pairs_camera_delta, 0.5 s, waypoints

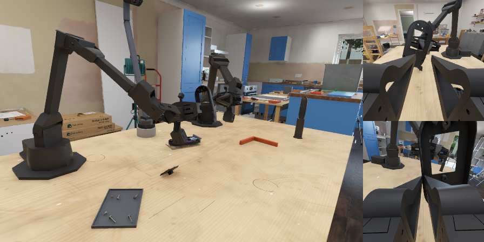R 57 -45 808, 63 -8 77, 77 -8 -64, 3. L 140 -87 882, -67 15 -73, -75 -10 66, 26. Camera 337, 4 -97 -23

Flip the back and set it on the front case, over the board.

R: position x=-12 y=-17 z=+56 rotation rx=+12.5 ry=-0.1 rz=+7.4 grip=-3 | L: rotation rx=+0.2 ry=-0.1 rz=-0.1
